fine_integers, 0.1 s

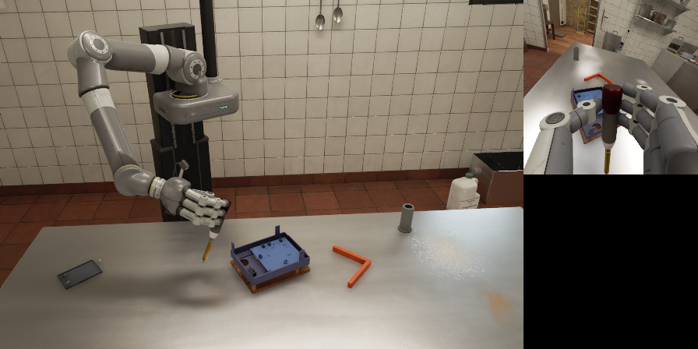R 593 -155 220, 63 72 -30, 78 -58 23, 27, tips 0 -25 175, 30 26 177, 0 26 178, -30 23 177. Base. Camera 1544 -600 883, -75 47 -47, 53 84 -2
59336,-15532,22036,-19461,-11955,-15988,2706,0,-2462,17481,3034,2631,17747,0,2574,17752,-3034,2291,17674,0,0,0

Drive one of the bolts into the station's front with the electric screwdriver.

63121,-13033,24132,-19061,-10144,-17006,1259,0,250,16351,3034,1220,17341,0,868,17264,-3034,833,17113,0,-1,0
